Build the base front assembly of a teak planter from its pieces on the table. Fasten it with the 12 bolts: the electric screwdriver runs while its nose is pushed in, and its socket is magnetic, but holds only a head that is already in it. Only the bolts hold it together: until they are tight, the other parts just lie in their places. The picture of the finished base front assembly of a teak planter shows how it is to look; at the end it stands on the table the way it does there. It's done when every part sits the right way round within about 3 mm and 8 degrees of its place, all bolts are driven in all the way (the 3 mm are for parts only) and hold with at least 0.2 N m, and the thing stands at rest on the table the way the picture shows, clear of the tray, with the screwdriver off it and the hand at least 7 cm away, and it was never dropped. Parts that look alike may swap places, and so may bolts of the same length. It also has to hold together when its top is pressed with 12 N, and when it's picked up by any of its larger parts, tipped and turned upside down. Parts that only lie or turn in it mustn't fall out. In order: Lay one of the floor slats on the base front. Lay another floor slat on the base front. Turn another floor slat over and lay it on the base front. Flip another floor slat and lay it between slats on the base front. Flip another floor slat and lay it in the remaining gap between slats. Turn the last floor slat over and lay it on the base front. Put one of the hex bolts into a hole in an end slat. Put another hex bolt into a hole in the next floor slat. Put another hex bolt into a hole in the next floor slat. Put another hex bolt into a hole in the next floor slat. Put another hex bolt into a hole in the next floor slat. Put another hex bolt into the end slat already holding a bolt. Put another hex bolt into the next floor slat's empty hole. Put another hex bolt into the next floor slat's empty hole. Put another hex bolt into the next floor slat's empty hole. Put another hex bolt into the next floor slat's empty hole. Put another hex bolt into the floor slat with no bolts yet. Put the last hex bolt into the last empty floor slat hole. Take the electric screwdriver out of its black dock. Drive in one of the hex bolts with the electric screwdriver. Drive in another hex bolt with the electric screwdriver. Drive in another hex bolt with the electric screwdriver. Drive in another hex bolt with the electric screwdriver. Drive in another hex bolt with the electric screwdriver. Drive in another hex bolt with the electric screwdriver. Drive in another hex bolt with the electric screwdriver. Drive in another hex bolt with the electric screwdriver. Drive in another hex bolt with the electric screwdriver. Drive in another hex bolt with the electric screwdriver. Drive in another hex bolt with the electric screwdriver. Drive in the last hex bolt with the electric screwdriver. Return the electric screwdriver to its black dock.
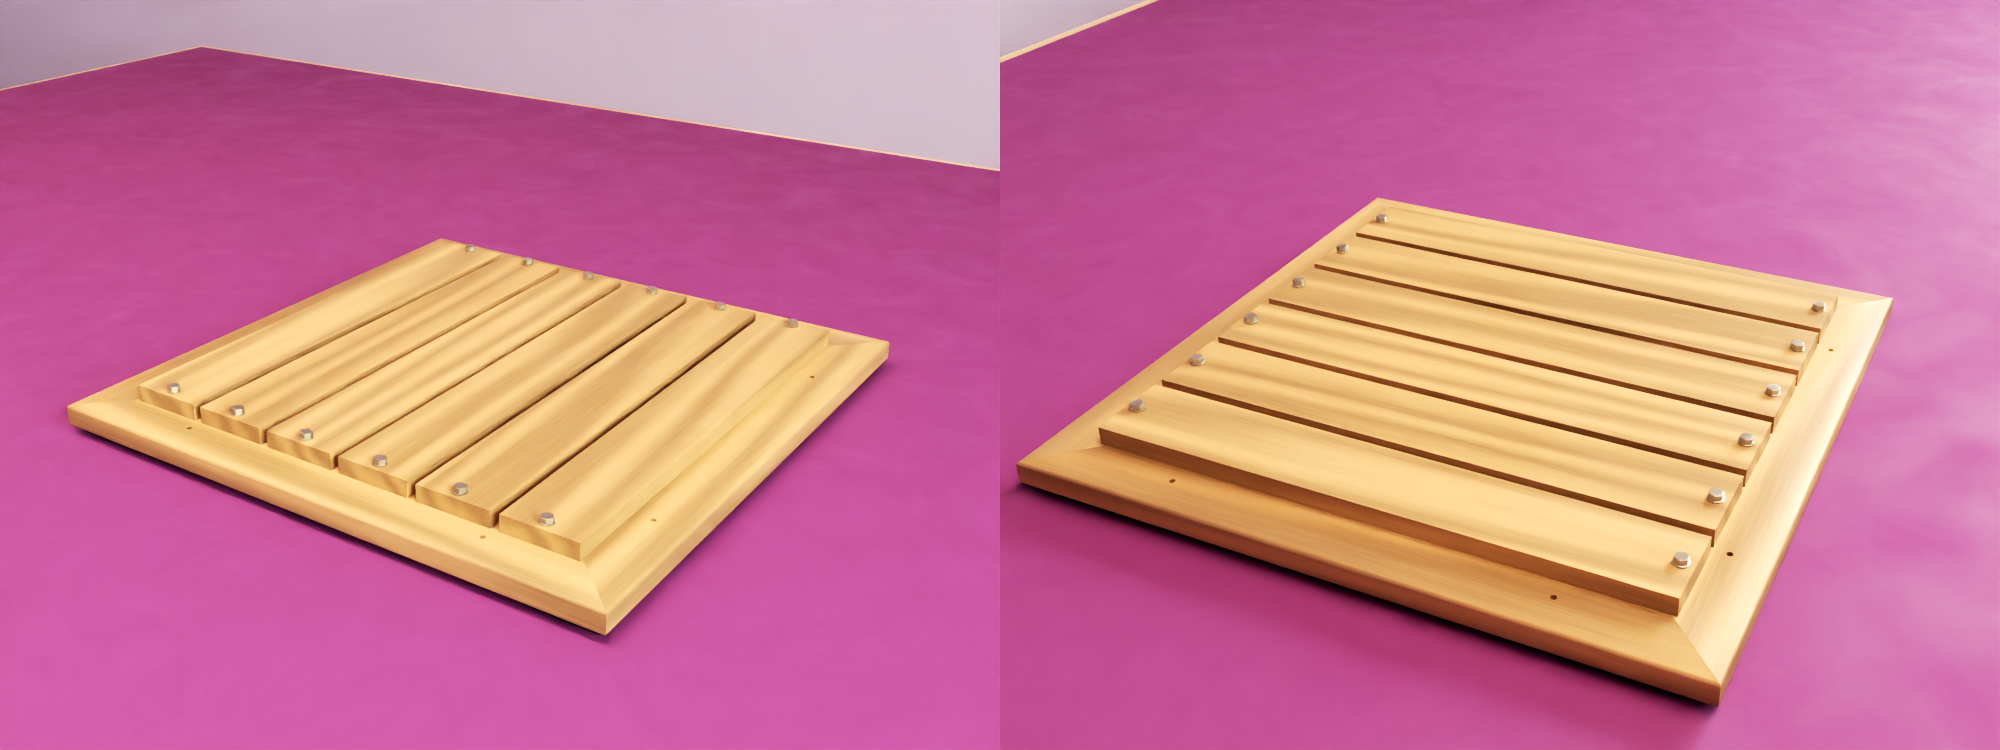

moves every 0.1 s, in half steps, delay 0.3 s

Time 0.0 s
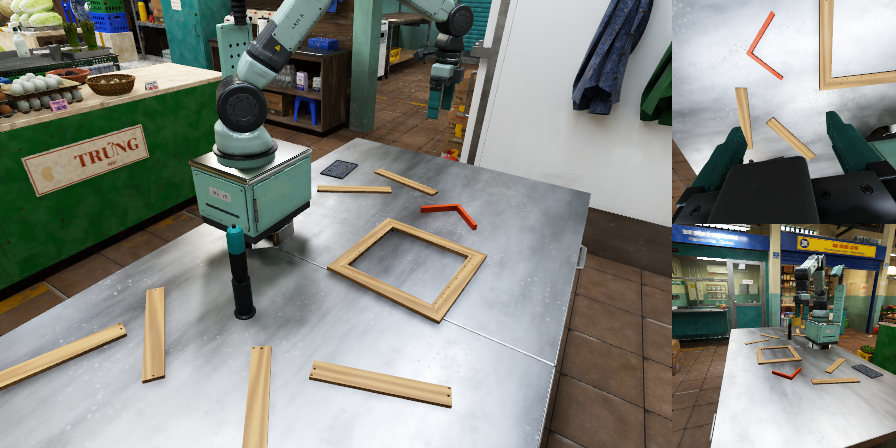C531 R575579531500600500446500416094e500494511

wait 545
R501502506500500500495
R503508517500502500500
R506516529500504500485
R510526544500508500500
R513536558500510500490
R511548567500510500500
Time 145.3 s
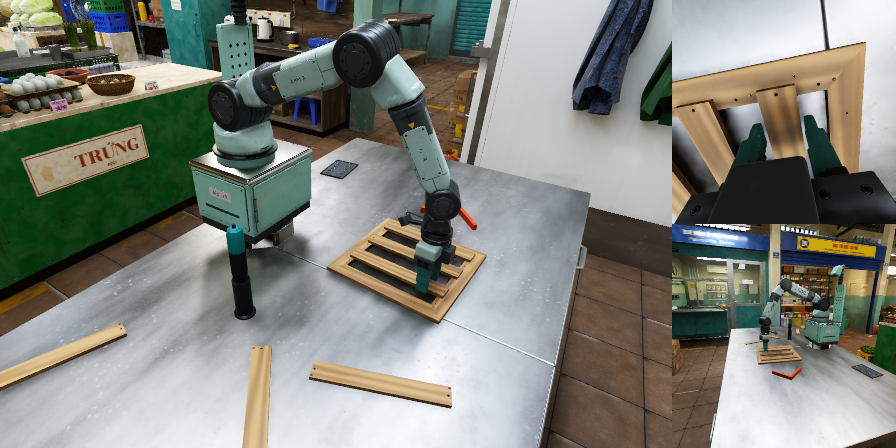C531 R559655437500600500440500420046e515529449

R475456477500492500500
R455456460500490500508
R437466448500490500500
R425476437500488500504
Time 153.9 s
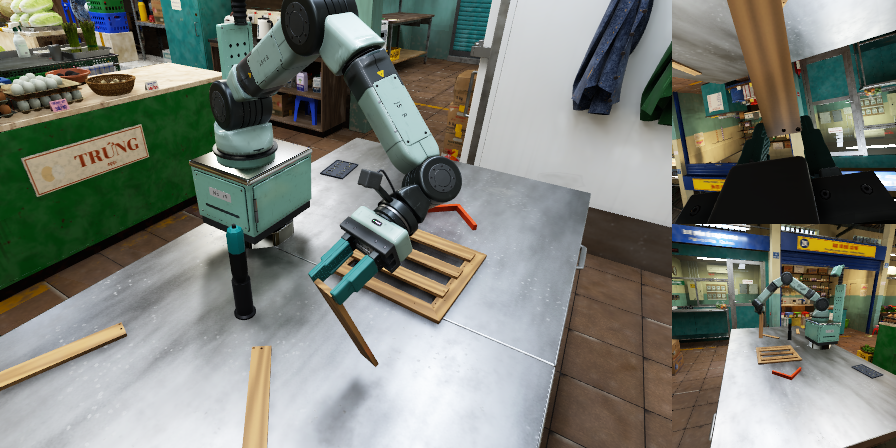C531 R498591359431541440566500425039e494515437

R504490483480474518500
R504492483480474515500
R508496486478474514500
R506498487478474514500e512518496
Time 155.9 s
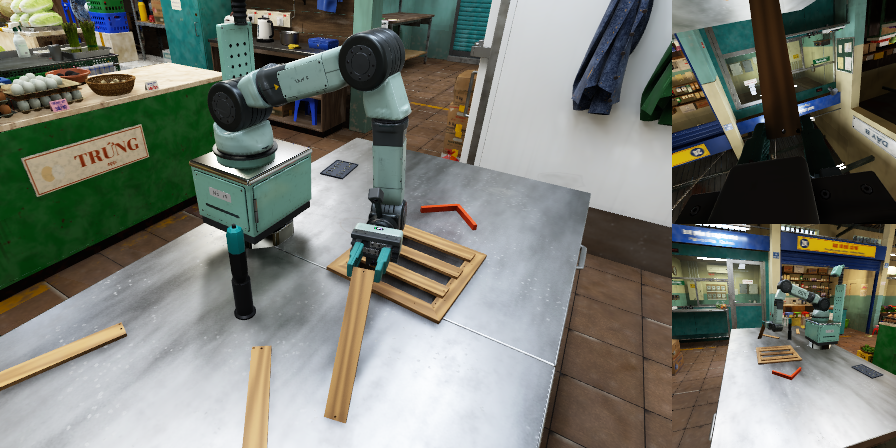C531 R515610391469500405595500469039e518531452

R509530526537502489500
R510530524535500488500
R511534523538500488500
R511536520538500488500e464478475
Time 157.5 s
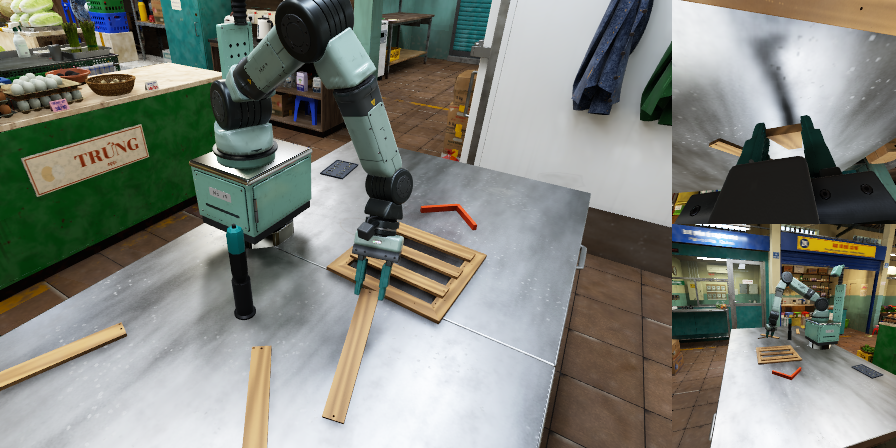C531 R521641410487591461595501469038e492515435

R500552510533500489500
R503550507529500491500
R502542504522500493500
R502528501513500495516
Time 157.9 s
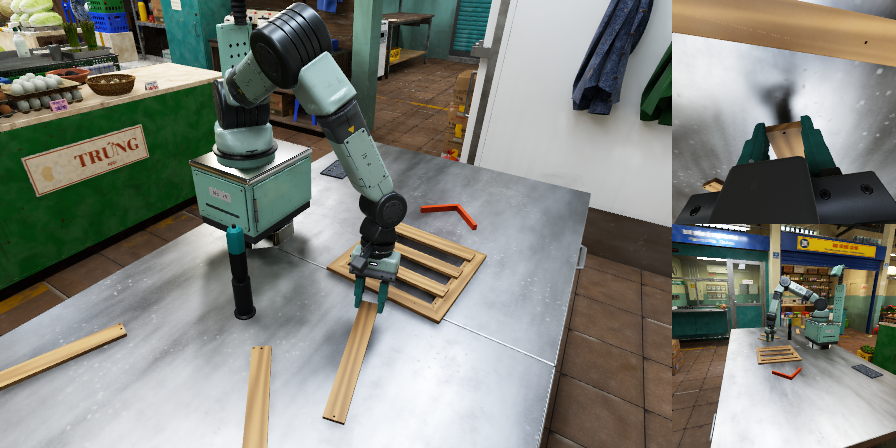C531 R522652412495599486595500470038e483523424

R502516501508500496500
hold
hold
hold
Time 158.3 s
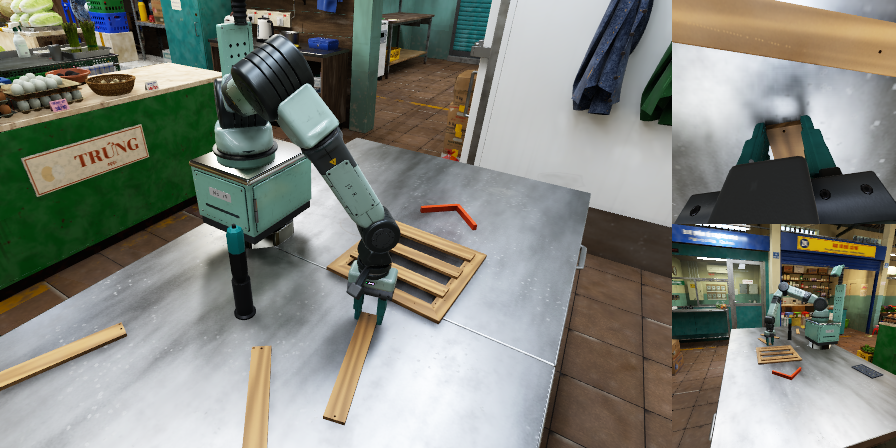C531 R522659413499600499595500470039e477534416

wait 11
R498500496502500501503
R495498489
R493498483499500502493
R490498473
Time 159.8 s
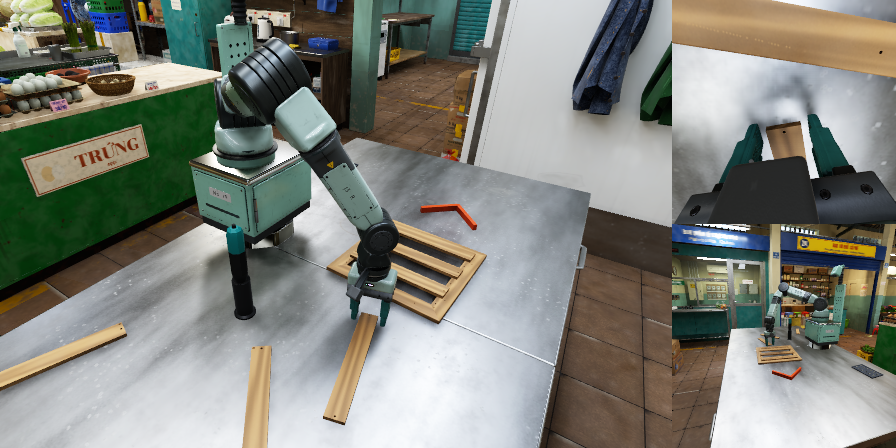C531 R523660413500600500595500470054e476535415

R489498467500500500492
R489498470
R491498474
R494498481
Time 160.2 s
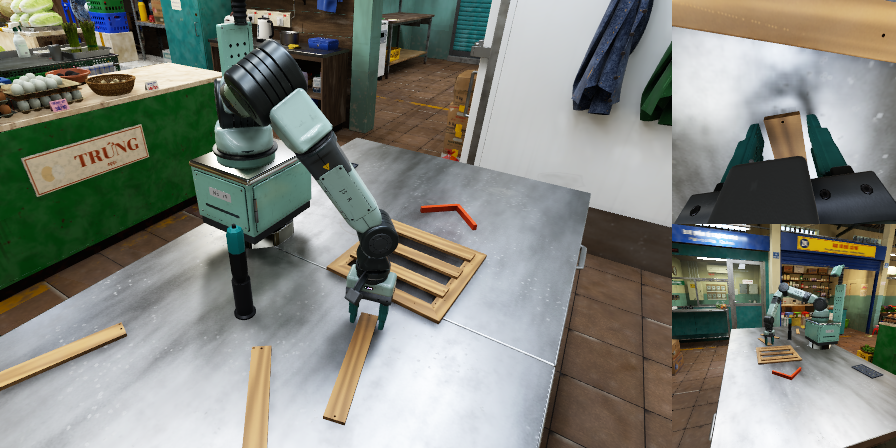C531 R521660409499600500595501470050e474535414

R498498489
R499500494
R498500499500500500503e495504497
hold
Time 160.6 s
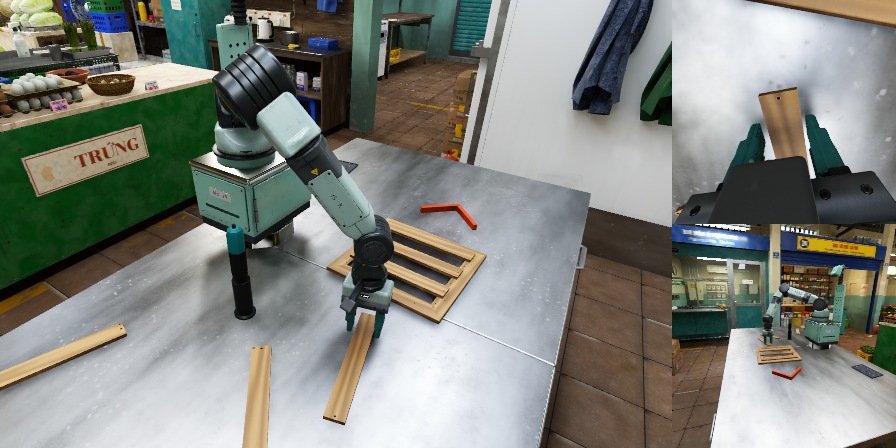C531 R519659404499600501595501470049e470537412

R500500500500500500460
R500500500500500500460
R500500500500500500460
R500500500500500500460
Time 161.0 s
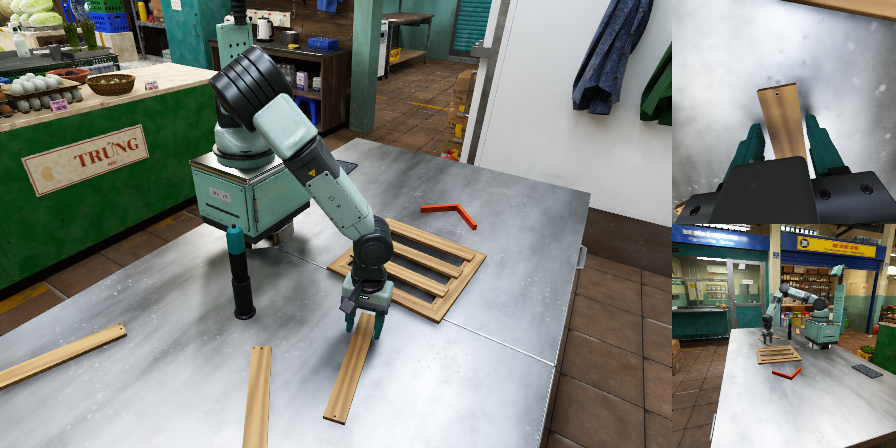C531 R519659403499600500595501470052e469537412

R500500500500500500490
R500500500500500500490
R500500500500500500490
hold
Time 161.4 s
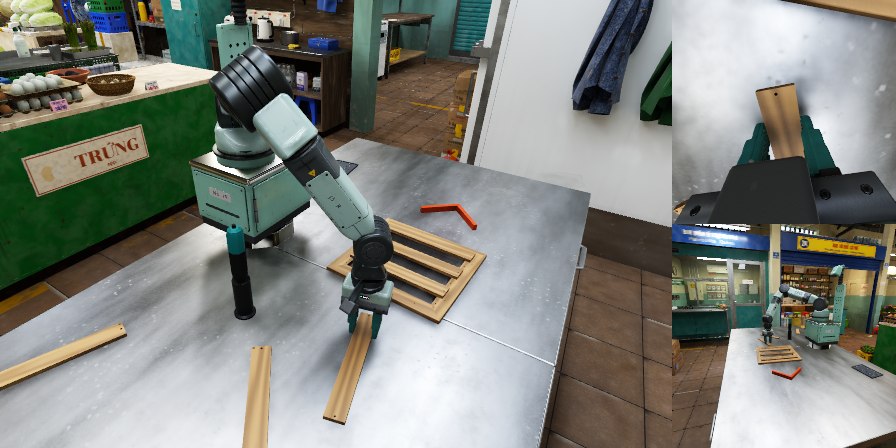C531 R519659403499600500595501470038e469537412

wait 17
R500492500
R499476502500498500500
R500456503499494502500
R504442508499490502500
R509442529500484500500
R518452557500474500500
R524468576500468500500e518468520
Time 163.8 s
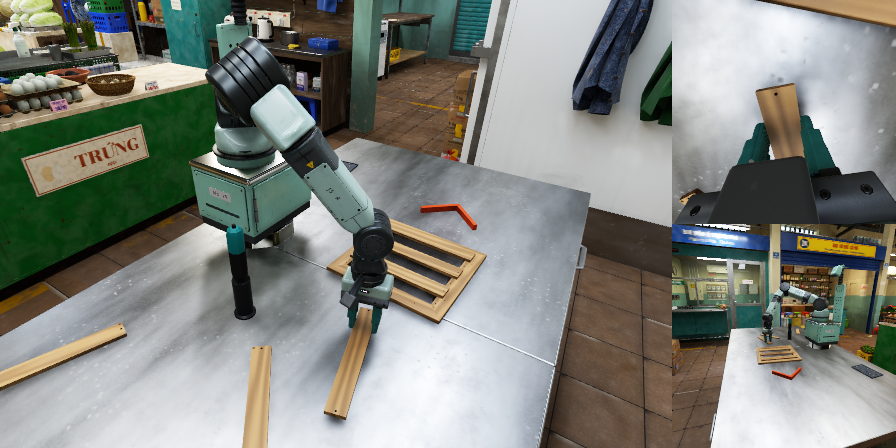C531 R519654403499600500596501472038e468533413

R530478582500466500500
R531486584500466500500
R532492589502464501500
R530494590502464501500
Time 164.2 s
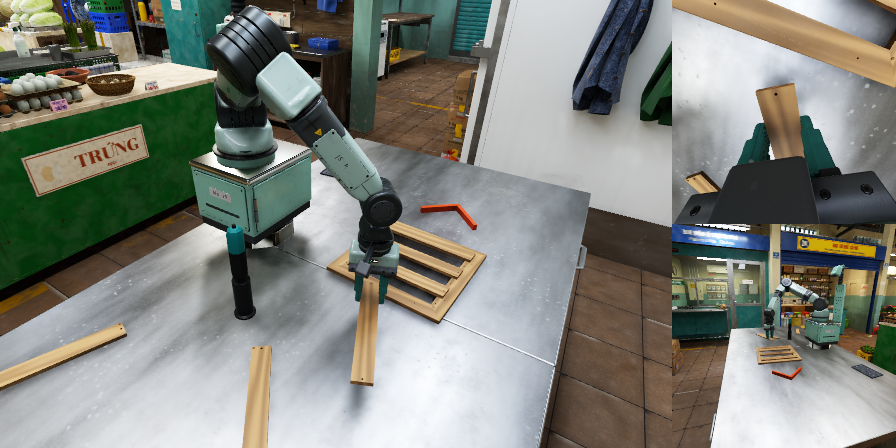C531 R522644414499600500599501490038e469524417

R527496593500466500500e543494523
R527498590501466498500
R528498591501466498500
R528498588500466500500
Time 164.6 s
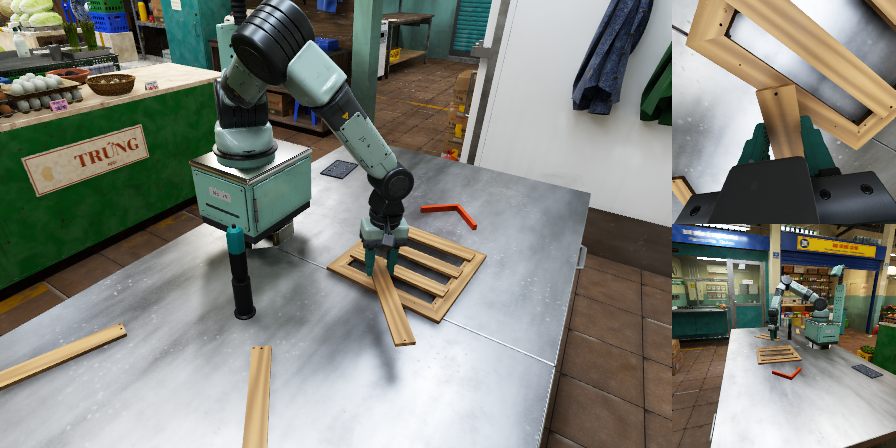C531 R529641434499600500599501517038e478521423

R530496590500464500500
R530498585500466500500
R531502584500466500500e551516529
R531506584500466500500
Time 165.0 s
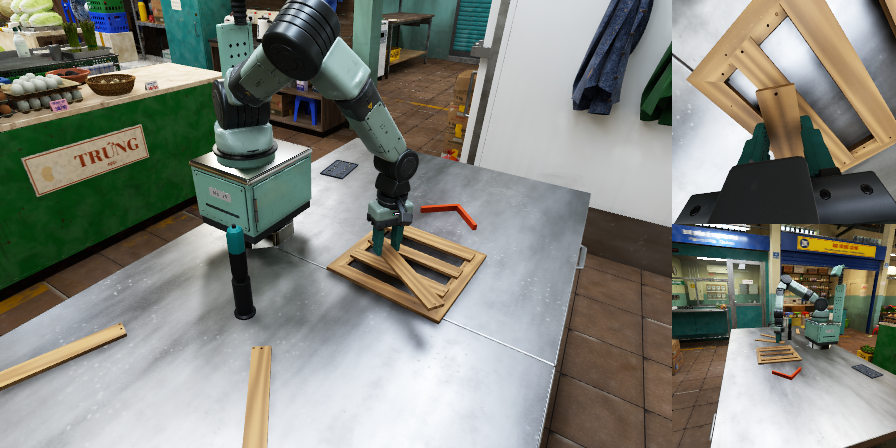C531 R534641451500600500592500539038e489520429

R530512582501468498500
R526516575501470498500
R522518562500474500500
R515520540500480500500
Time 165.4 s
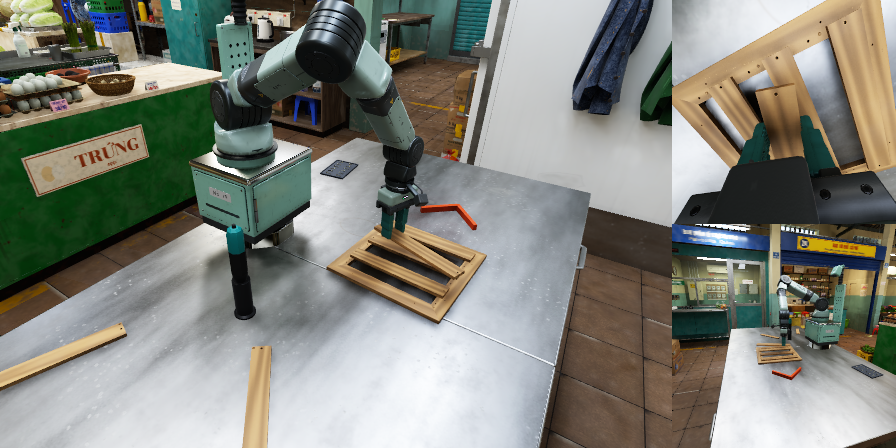C531 R542641473499600500577501564038e501523436

R507524522500486500500
R499522509
R499510502500498500500
hold
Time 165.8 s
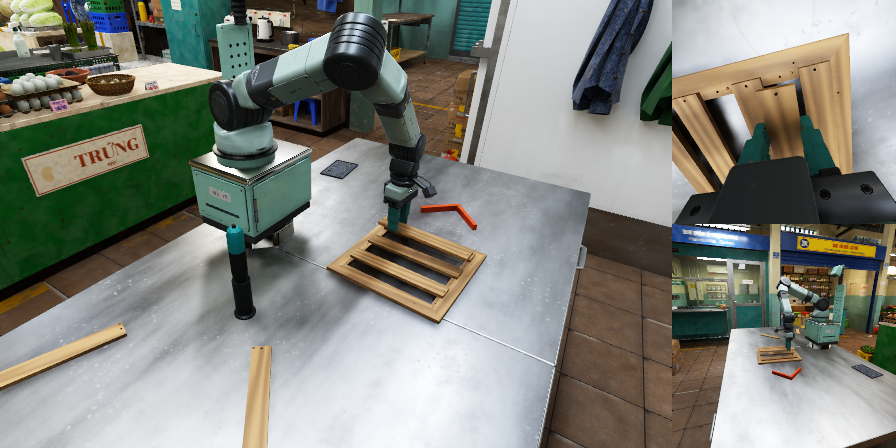C531 R547645486499600500562501578038e510528443

hold
R500500500
hold
hold
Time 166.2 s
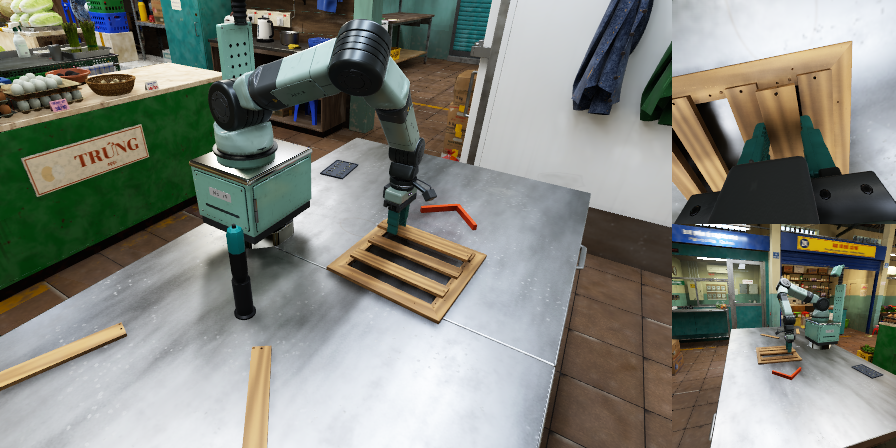C531 R547648487499600500560501580038e512530444

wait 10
R500504500e501508496
R500512500
R499518502
R499520502
R499518502497500500500
R499516502
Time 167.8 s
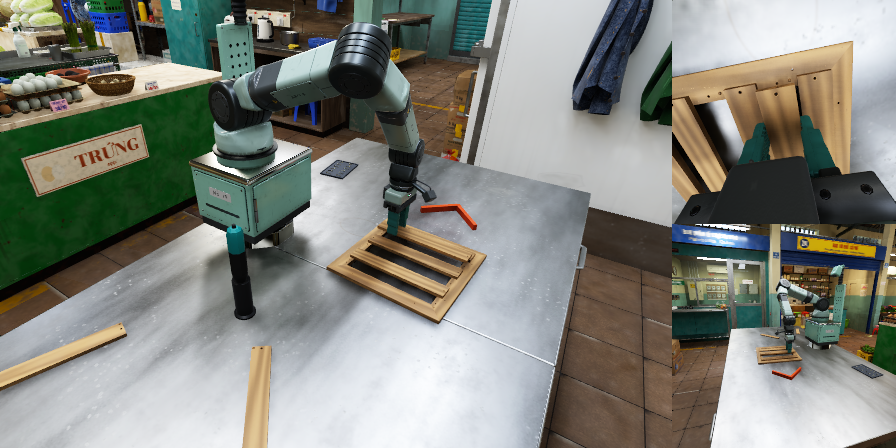C531 R546649487499600500560501580038e512532443

R500510500
hold
hold
hold
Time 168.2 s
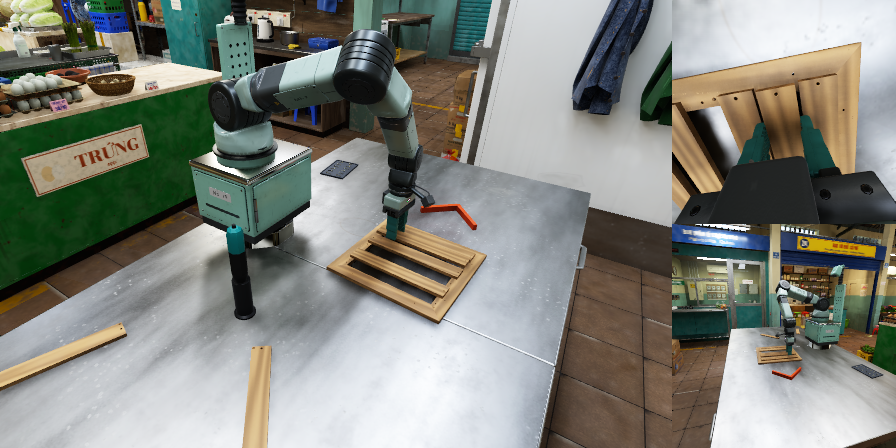C531 R546653488499600499560502580038e515535444

hold
hold
hold
R500500500500500500515
R500500500500500500508
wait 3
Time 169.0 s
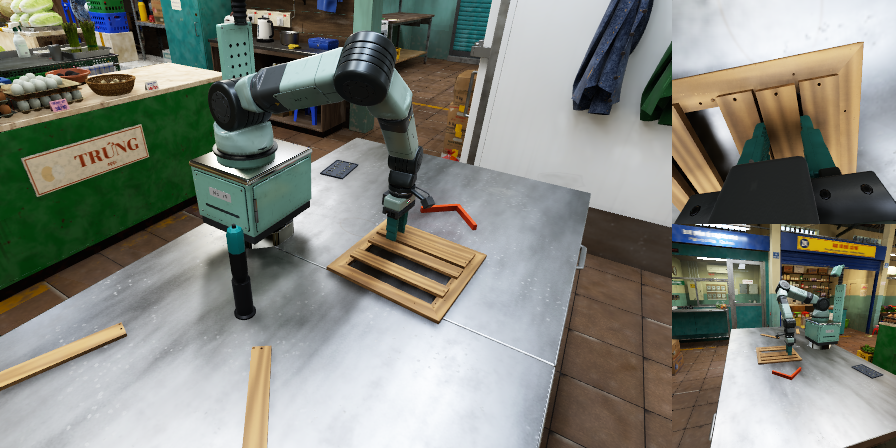C531 R546654488499600499560502580038e515535444

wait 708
R500498500
R499494502
R499488502500504500500
R500480500500510500500
R501472496500518500500
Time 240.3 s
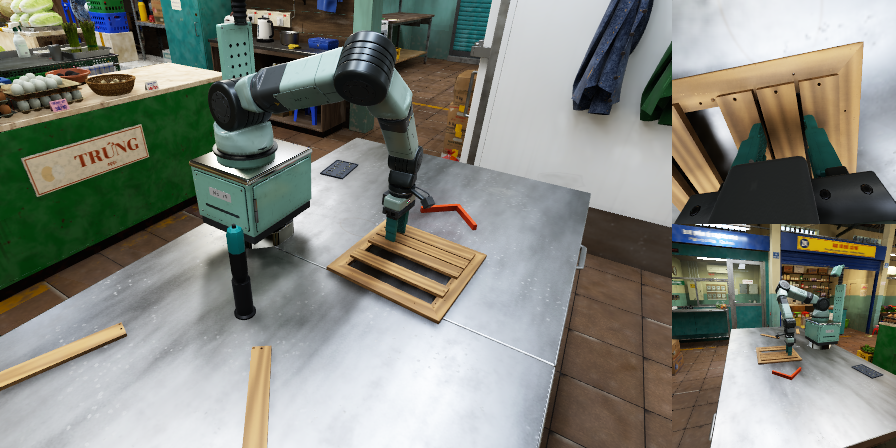C531 R546654488499600499560502580046e515535444

R500468490500524500505
R501472481500530500500
R503478475500534500504e479486485
R505484469500536500500
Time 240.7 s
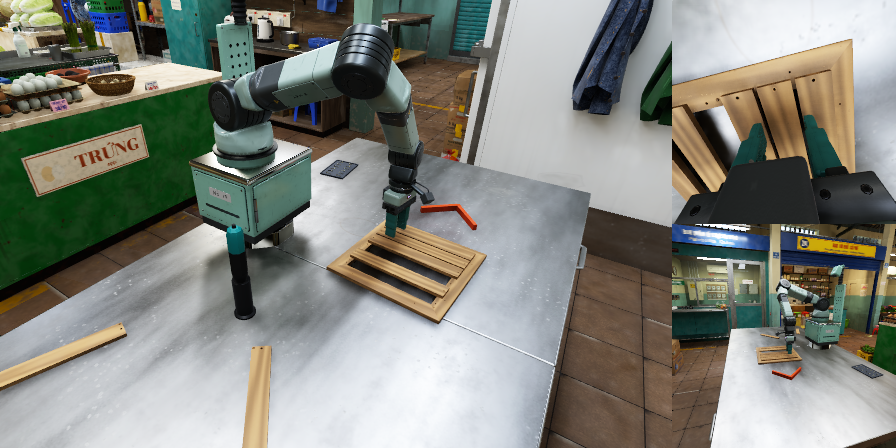C531 R546649488499600499566502575046e513531444

R505490465500536500500
R505492462500538500500
R505492462500538500504
R503492461500538500500
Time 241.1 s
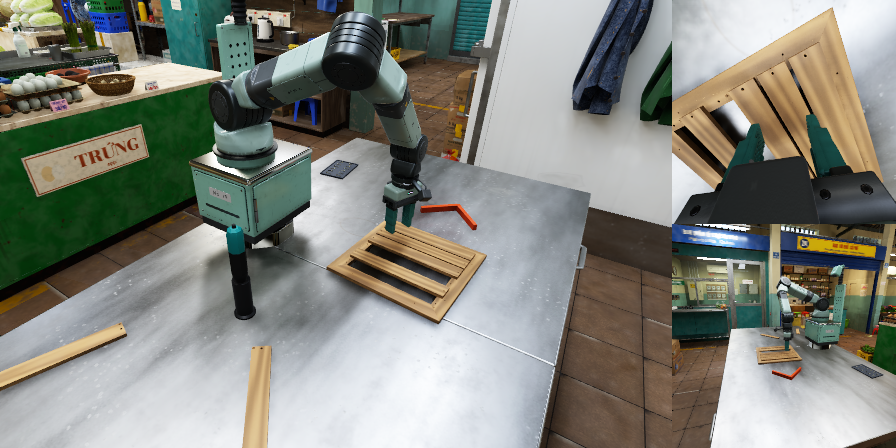C531 R547644482499600499582502557050e509527442

R501494464500536500505
R504494463500534500500
R506494460500536500500
R503494461500536500500
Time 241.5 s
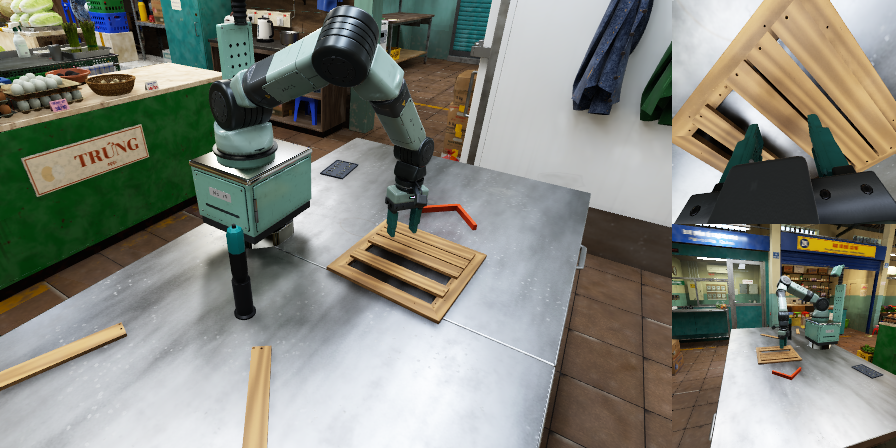C531 R548643474499600500595502531054e505525439

R502494460500536500503e480498483
R500494458500538500500
R500494458500538500500
R499494460500536500500
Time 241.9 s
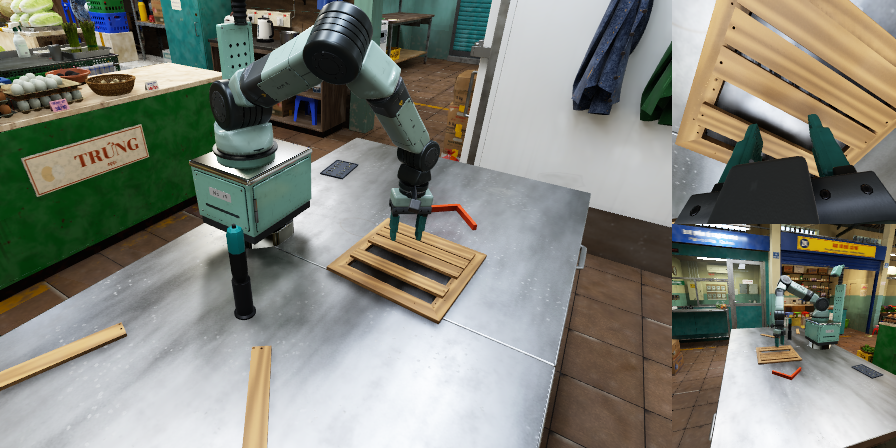C531 R549641466499600500600501504055e501523437

R497496463500534500503
R495496462500536500500
R493496461500538500500
R490498459500536500500
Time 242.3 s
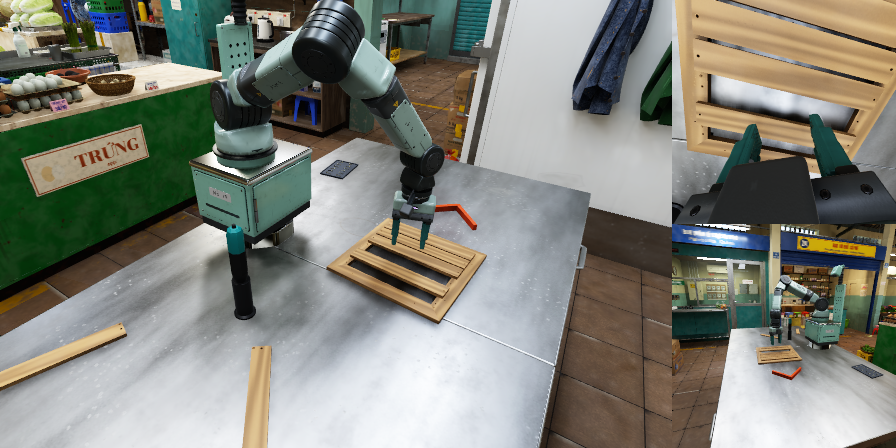C531 R549640457499600501597501475058e498522434

R487500456500536500500
R486500458500536500500
R486498461500536500500e481496489
R486496458498536499500
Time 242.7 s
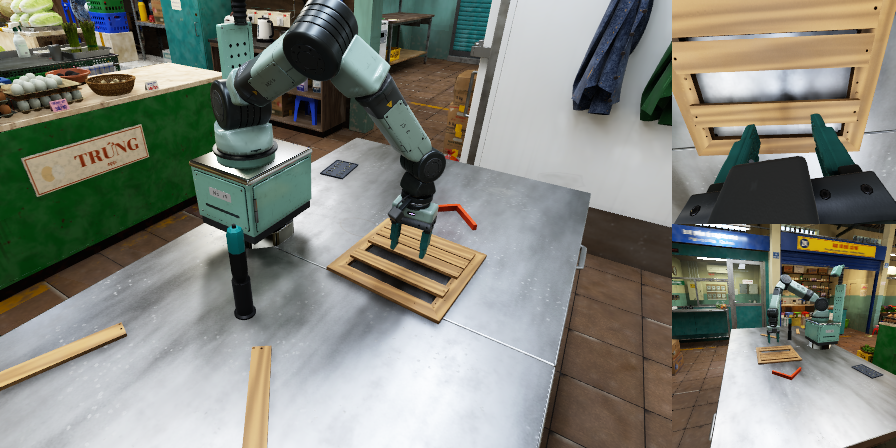C531 R547639448499600501586502450061e494521432

R484496457498538499500
R482496456500538500500
R480498456500536500500
R477500457500536500500
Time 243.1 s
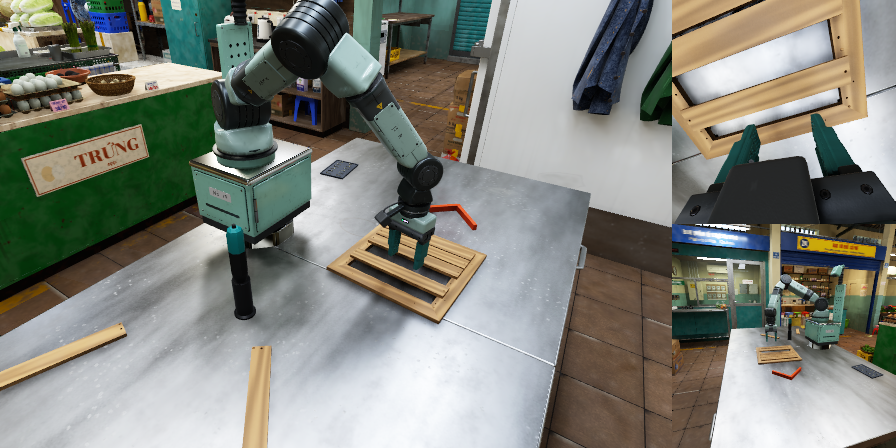C531 R544639439500600501569501428061e490520430

R474500457500536500500
R473498459500536500500
R473496459500538500500e476496488
R472498460500538500500
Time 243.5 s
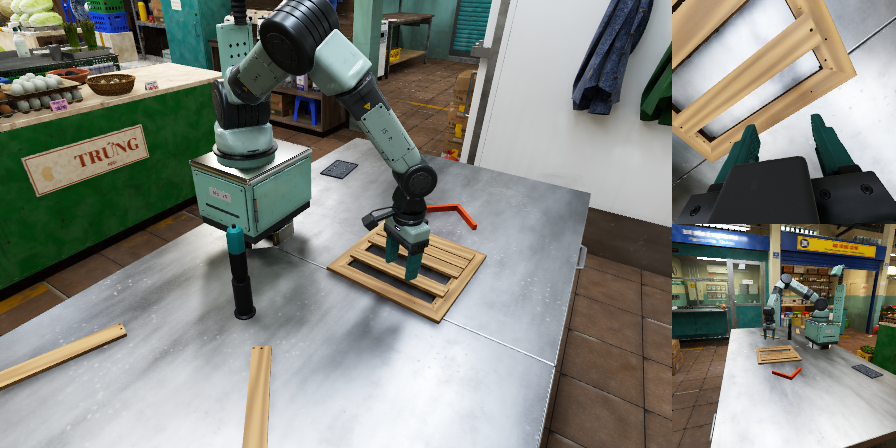C531 R540638429500600501546501411061e486518428

R469500464500536500500
R466500461499536502500
R463500462499536502500
R462498463500536500500
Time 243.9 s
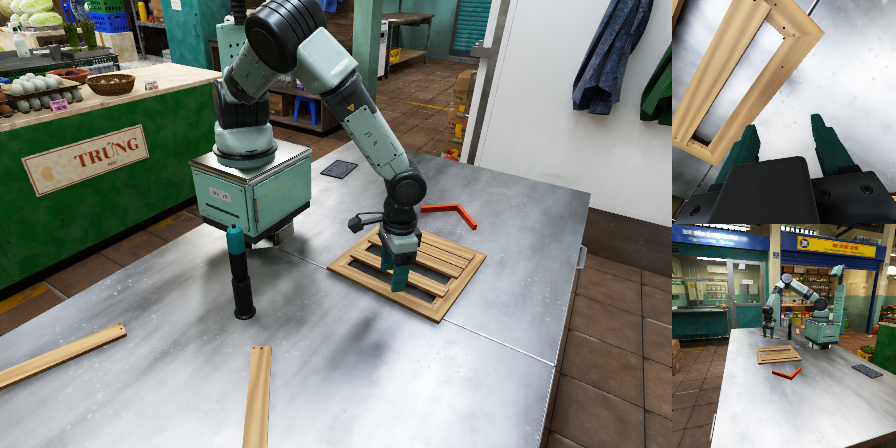C531 R534638420501600501519501402061e481517426

R458498463500536500500
R458500463500536500500
R453500462500536500500
R453502466500536500500
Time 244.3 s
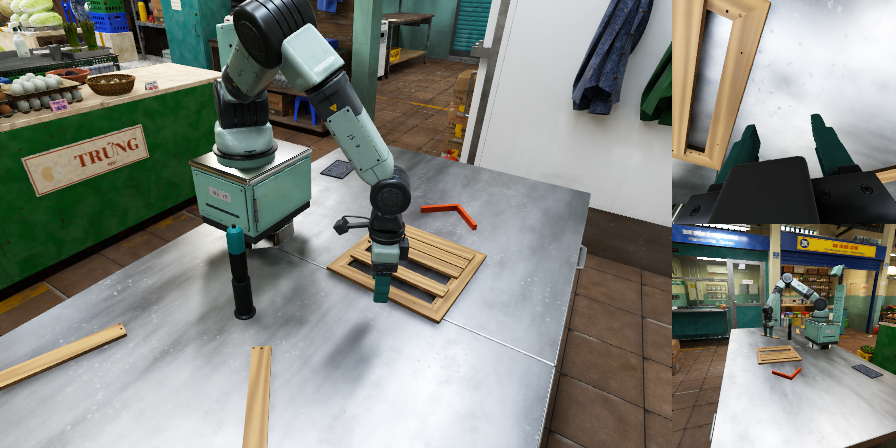C531 R526638412500600501490501400061e477516425

R450502470500536500500
R451502472500536500500
R445502473500538500500e467496494
R443502477500536500500
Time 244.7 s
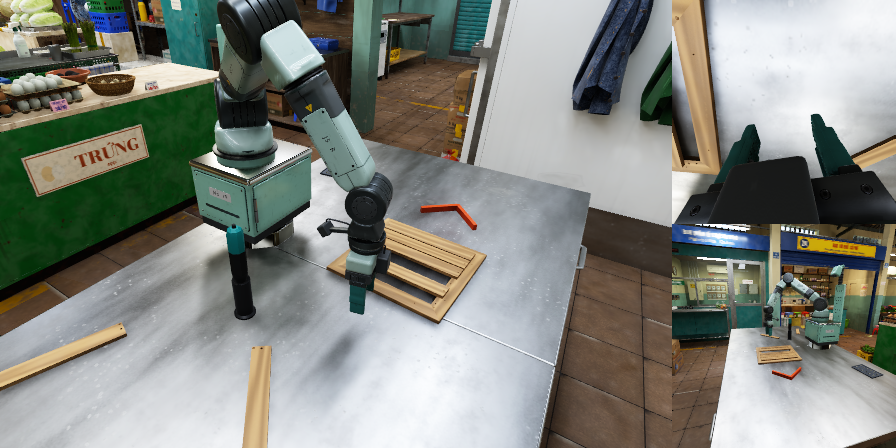C531 R516638404500600501463501407061e471514424

R439502476500536500500
R437502478500536500500
R435506481500536500500
R433508484500538500500
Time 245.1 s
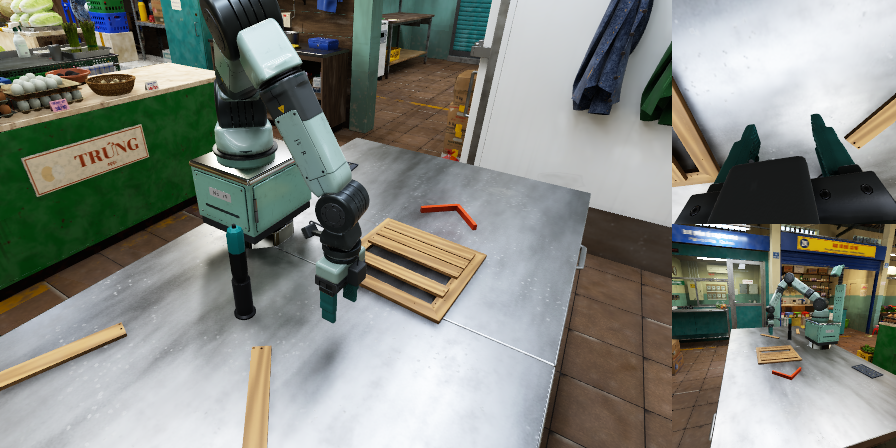C531 R504638398501600501439501421061e465513423

R430508487499538502500
R430508492499536502500
R429510496500536500500
R433512494500536500500
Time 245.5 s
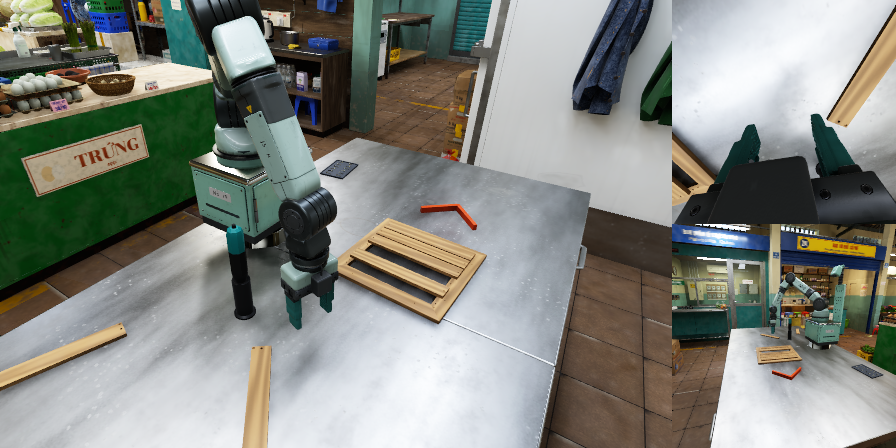C531 R492639394501600500422501438061e458512422

R437516495500536500500
R449522496502532501500
R467530498500528500500
R484530498500520500500
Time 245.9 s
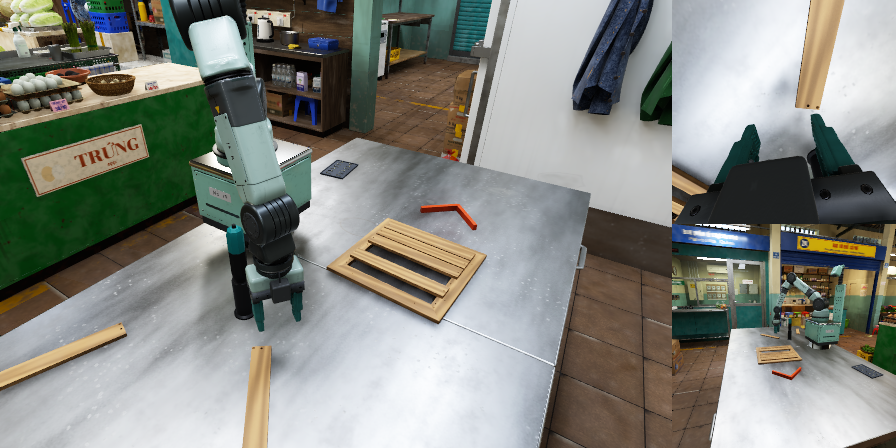C531 R474642392501600500406501466061e452511422

R493526500500514500500
R498516499500508500500
hold
hold
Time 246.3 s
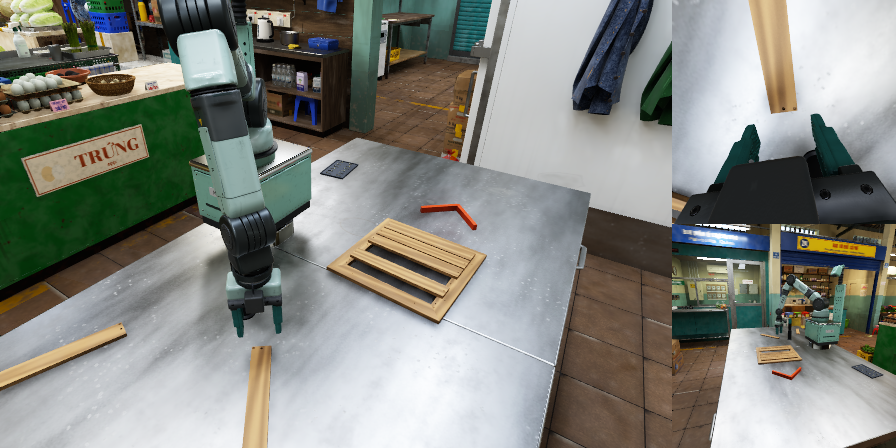C531 R466648391501600500401501486061e450514420

hold
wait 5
R500504500500500500497
R500512500
R500520500500502500505
